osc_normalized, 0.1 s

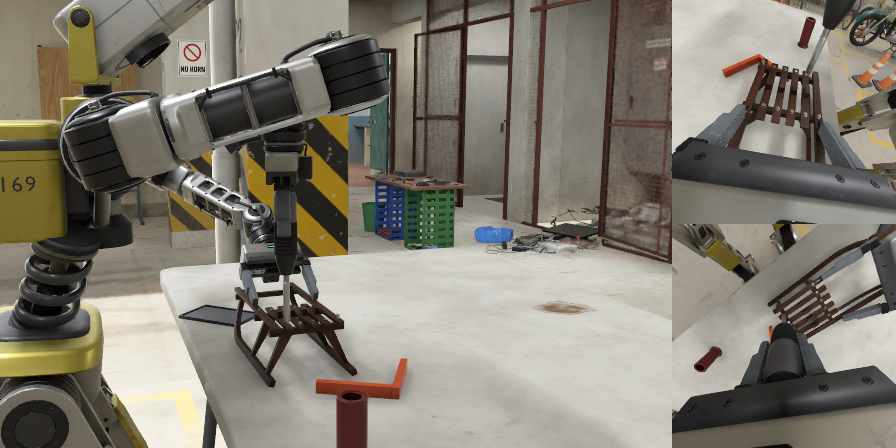R 316 -26 256, 0 0 -100, 34 94 0, 37. L 347 104 107, 3 -85 -52, -100 -3 0, 103. Base. Camera 22 -1134 447, 32 93 -16, 95 -32 0

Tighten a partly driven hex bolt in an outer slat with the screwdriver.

[0.002, -0.001, -0.005, 0.000, 0.000, 0.000, 0.51, 0.000, 0.000, 0.000, 0.000, 0.000, 0.000, -0.87, 0.000, 0.000, 0.000]
